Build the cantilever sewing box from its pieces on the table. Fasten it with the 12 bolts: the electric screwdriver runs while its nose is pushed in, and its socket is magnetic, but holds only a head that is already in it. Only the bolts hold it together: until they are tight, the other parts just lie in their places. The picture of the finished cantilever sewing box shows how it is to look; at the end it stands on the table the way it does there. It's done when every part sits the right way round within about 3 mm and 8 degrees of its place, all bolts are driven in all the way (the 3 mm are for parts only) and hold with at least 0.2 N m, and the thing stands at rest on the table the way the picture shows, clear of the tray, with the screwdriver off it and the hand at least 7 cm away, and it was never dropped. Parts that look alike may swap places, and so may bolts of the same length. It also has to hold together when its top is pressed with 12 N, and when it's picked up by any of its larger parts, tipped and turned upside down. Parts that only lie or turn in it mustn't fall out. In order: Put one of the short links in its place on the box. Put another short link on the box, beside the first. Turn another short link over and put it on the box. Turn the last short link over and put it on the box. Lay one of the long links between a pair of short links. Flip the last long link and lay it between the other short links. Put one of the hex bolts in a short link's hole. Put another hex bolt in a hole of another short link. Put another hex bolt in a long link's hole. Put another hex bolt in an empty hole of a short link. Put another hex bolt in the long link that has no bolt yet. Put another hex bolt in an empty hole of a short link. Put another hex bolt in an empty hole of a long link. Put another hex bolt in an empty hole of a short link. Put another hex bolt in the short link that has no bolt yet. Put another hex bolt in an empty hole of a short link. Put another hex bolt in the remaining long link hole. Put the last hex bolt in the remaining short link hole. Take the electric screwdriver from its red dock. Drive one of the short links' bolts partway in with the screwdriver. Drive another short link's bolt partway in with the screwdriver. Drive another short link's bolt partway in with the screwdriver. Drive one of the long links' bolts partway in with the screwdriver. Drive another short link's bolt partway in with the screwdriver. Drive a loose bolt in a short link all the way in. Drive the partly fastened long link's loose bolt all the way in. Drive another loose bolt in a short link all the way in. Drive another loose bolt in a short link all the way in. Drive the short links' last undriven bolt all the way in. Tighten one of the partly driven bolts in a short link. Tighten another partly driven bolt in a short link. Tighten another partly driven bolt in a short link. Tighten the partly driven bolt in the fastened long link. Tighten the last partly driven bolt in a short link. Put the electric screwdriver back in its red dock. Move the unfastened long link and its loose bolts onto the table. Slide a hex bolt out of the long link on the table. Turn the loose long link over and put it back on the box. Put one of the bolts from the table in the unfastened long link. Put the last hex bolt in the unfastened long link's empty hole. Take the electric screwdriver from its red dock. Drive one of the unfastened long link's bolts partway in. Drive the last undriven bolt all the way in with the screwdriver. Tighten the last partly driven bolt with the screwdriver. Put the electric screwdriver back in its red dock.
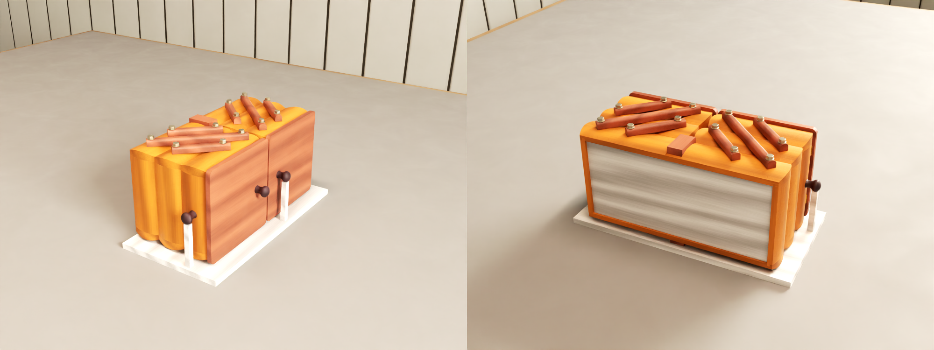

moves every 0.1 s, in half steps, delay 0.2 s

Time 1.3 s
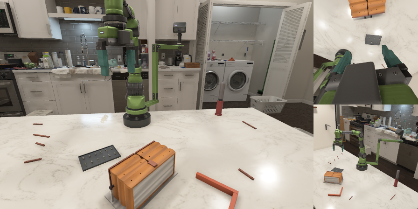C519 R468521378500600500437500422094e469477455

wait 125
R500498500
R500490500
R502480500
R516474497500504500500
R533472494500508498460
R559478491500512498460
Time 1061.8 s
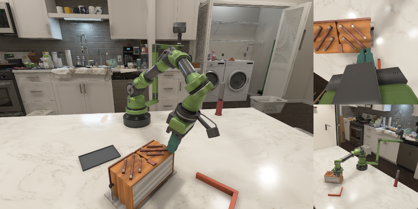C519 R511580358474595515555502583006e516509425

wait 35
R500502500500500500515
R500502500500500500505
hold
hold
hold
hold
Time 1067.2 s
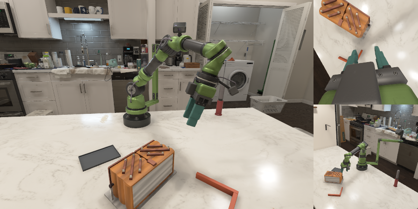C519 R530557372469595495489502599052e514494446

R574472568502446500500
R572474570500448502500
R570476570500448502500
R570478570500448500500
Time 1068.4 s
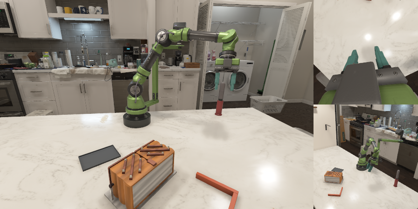C519 R576543420493594468403501524052e508487469

R553490588500450502500
R551492590500450500500
R550496592500448500500
R548498593500448500500
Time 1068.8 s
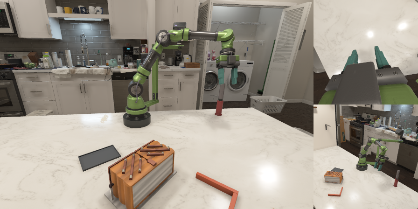C519 R589540440504594467401500486052e509487473

R546498595500448500500
R545500598500448500500
R540502596500446500500
R536502597500444500500
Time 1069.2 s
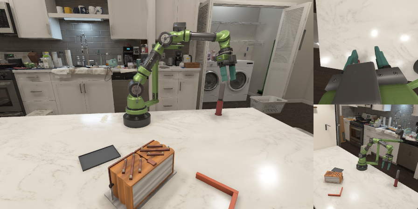C519 R599539460517594471414499449052e512489477

R534500595500442500500
R532500594502442500500
R529504588502442498500
R523508579500442498500
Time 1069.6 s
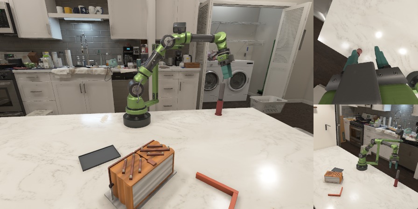C519 R607540482527594480444499417052e515492481

R515512560500448500500
R510512541500456500500
R506512521500470498500
R504512509502482500500
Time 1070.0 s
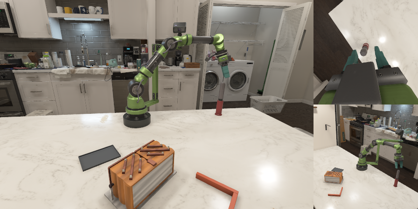C519 R611541497533594493482499402052e517494482

R500510502502490500500
R498508500
R498504500
hold
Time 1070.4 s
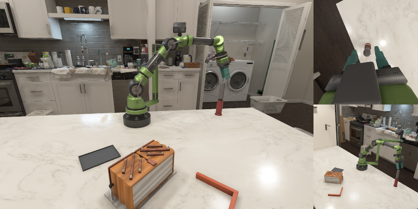C519 R612544499534594498495500400052e517493480

hold
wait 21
R500508500
R500518500
R500530500498502500500
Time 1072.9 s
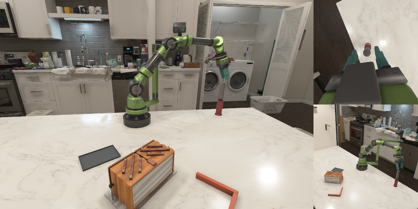C519 R611544499534594498494500400052e517493480

R500540500498502500490
R502550500
R502558500
R500558498500502498500
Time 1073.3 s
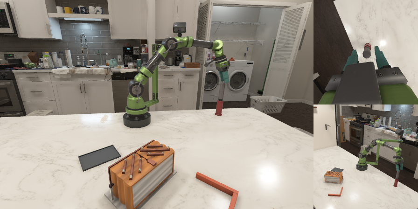C519 R612552499534594497493499400052e517494481

R498552498
R498540500
R500530502
R500518502
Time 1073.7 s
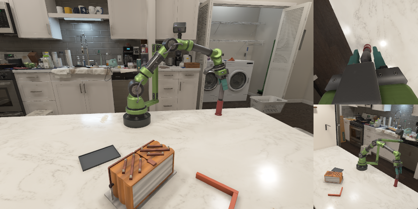C519 R611564499535594496492499400042e518495481

hold
hold
R500500498500500500460
R500500498500500500460
